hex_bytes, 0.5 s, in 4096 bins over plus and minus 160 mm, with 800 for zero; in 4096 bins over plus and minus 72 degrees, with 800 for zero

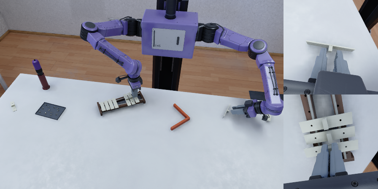R -51 983 956, 1 100 0, -35 0 94, 7. L 512 1001 843, -65 63 42, 54 0 84, 18. Base. Camera 1040, -1 72 70, 100 1 0

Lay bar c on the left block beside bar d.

7FF8008007FE807800FFF80580180A800800800CDD800800800
